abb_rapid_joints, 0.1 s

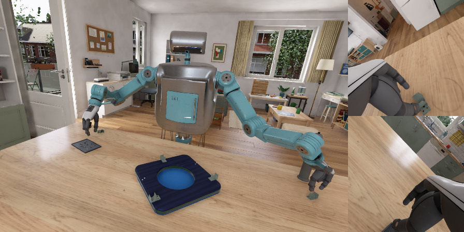R joints 14 52 2 117 47 -76 16, 480 -379 122, 0 1 -100, 100 8 0, 21, tips 15 21 124, 15 72 125, 6 43 74. L joints 36 34 20 66 -19 -102 83, 402 662 49, 0 0 -100, 53 -85 0, 22, tips 15 -21 124, 15 -72 126, 6 -43 74. Torso joints 269. Base. Camera 1134 258 497, -91 -28 -30, -31 95 7
T_ROB_R: MoveAbsJ [14.5,51.7,1.5,116.8,47.2,-76.4,16.1], vmax, fine, tool0;
T_ROB_R: g_MoveTo 21.4;
T_ROB_R: Set_thumb [15.0,21.2,124.1];
T_ROB_R: Set_index [15.3,71.9,124.7];
T_ROB_R: Set_middle [6.0,43.4,73.9];
T_ROB_L: MoveAbsJ [36.2,34.3,19.8,65.6,-18.9,-102.4,82.8], vmax, fine, tool0;
T_ROB_L: g_MoveTo 21.7;
T_ROB_L: Set_thumb [15.1,-21.0,124.3];
T_ROB_L: Set_index [15.3,-72.2,125.8];
T_ROB_L: Set_middle [6.1,-43.4,74.4];
Set_torso [269.5];
Set_base [0.0,0.0,0.0];

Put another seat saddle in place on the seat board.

T_ROB_R: Set_thumb [15.2,21.2,124.1];
T_ROB_R: Set_index [15.2,71.1,124.7];
T_ROB_R: Set_middle [5.9,43.8,73.6];
T_ROB_L: MoveAbsJ [36.0,33.9,19.8,64.8,-19.1,-101.4,83.4], vmax, fine, tool0;
T_ROB_L: g_MoveTo 21.8;
T_ROB_L: Set_thumb [15.2,-21.0,124.3];
T_ROB_L: Set_index [15.2,-72.2,125.8];
T_ROB_L: Set_middle [6.5,-43.3,74.5];
Set_base [0.0,0.3,0.0];
